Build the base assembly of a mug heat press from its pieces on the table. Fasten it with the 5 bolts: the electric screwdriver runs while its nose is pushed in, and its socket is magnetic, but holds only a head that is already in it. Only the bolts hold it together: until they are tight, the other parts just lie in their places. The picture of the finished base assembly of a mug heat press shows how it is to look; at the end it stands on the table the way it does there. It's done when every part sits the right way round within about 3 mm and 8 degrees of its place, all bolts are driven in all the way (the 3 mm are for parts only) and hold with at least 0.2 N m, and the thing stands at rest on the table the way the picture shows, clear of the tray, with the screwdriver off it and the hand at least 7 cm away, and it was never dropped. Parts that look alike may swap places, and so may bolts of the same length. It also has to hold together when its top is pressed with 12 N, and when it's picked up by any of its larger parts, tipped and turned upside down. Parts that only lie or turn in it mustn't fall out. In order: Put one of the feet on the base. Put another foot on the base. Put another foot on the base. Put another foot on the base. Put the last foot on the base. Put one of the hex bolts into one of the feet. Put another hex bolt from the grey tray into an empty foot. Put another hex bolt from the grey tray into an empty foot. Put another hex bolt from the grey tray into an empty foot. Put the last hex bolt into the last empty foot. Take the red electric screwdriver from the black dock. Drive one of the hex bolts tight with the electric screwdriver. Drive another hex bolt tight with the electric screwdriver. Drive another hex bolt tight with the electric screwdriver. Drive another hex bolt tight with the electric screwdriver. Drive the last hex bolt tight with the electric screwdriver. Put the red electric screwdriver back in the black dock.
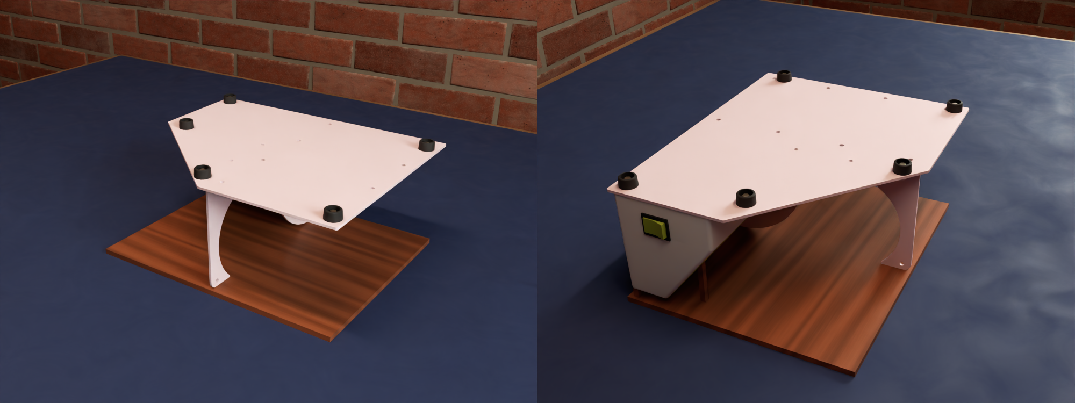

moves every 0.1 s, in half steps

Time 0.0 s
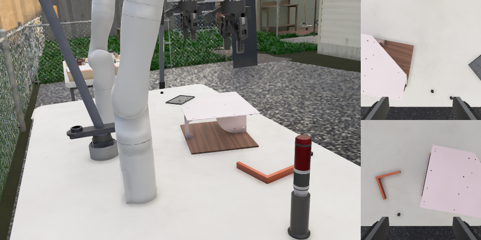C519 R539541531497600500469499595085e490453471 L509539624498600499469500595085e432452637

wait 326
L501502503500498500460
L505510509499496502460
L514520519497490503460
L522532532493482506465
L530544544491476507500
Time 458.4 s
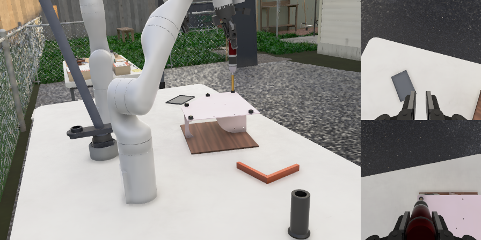C519 R552546611525597503512500401032e503484537 L506535686536590524555500417014e412450627

hold
hold
hold
hold
hold
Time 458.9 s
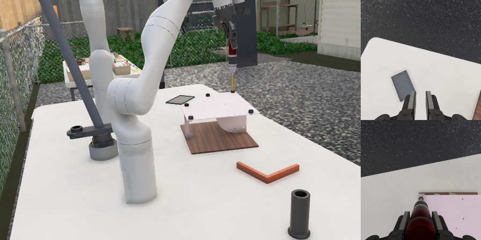C519 R552546611525597503512500401032e503484537 L506535686536590524555500417014e412450627

hold
hold
hold
hold
hold
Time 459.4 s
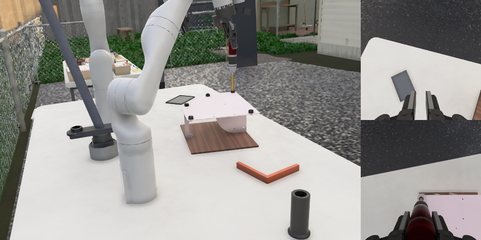C519 R552546611525597503512500401032e503484537 L506535686536590524555500417014e412450627

hold
hold
hold
hold
hold
hold
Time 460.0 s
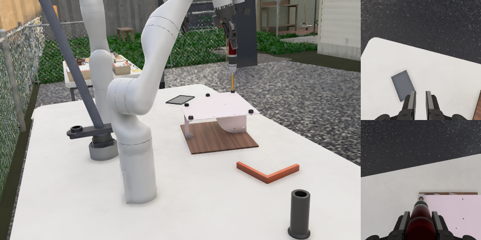C519 R552546611525597503512500401032e503484537 L506535686536590524555500417014e412450627

hold
hold
hold
hold
hold
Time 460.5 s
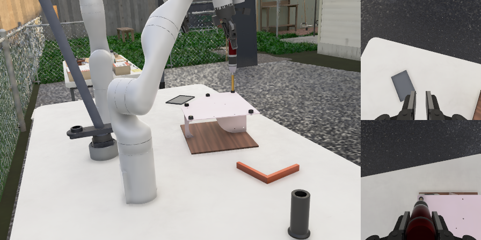C519 R552546611525597503512500401032e503484537 L506535686536590524555500417014e412450627

hold
hold
hold
hold
hold
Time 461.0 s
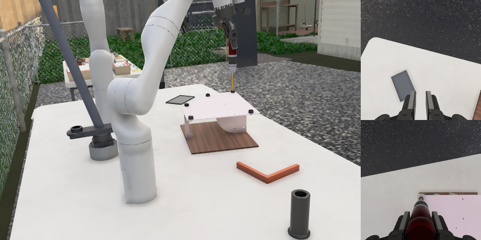C519 R552546611525597503512500401032e503484537 L506535686536590524555500417014e412450627

hold
R502508501
R502504501
R500498500
R498490499
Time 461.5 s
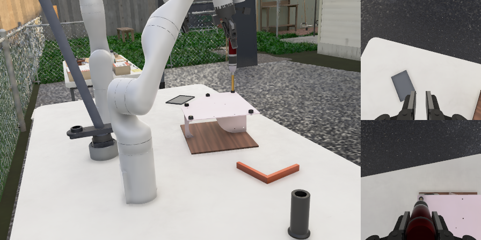C519 R552545611525597503512500401032e504485538 L506535686536590524555500417014e412450627

R496482499500502500500
R482474497500506500500
R465468495500510500500
R444480495498516499500
R432486488498522499500
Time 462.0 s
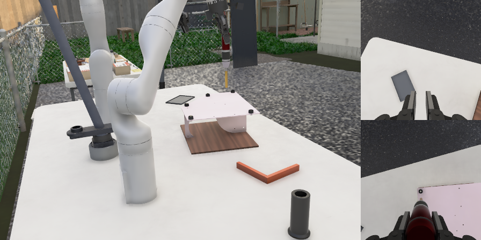C519 R544541610525597500502500400032e499483538 L506535686536590524555500417014e412450627

R422490486498524499500
R424494485499522497500
R434504487498518499500
R451506489498512499500 L500500500
R471504493
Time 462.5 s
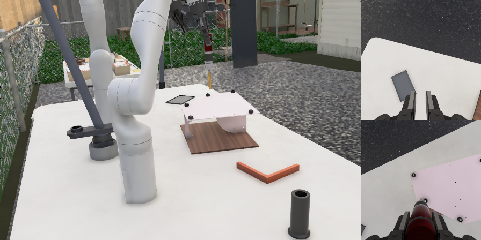C519 R527541606527596495486499401032e488475534 L506535686536590524555500417014e412450627

R482506497
R492504499
hold
hold
hold
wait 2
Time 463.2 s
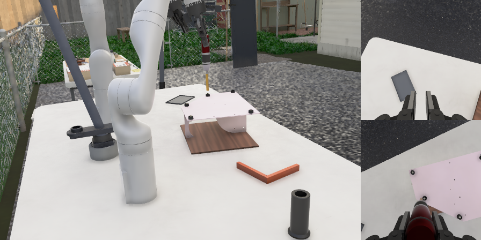C519 R525542606526596495486499401032e487475533 L506535686536590524555500417014e412450627

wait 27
R498498499
R497500497496500499500
R496502494494500500500
R496504494494500500500
R497504497
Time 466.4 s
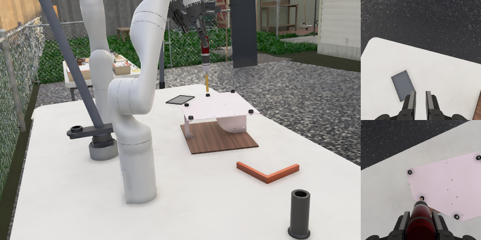C519 R525542605527596492486496401032e487476535 L506535686536590524555500417014e412450627

hold
R500500500
hold
hold
hold
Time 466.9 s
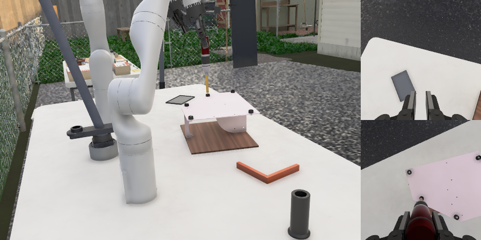C519 R525543605527596492486495401032e486476535 L506535686536590524555500417014e412450627

hold
hold
hold
hold
hold
hold
hold
R501498496502500501500
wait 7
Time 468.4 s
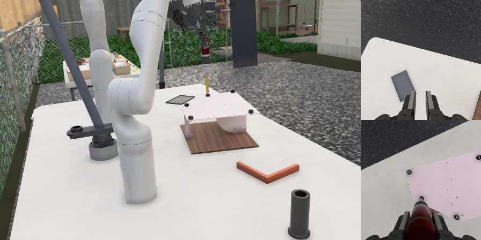C519 R525543605526596493486496401032e487475534 L506535686536590524555500417014e412450627

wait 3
R500502500
R500506500
R500506500
hold
hold
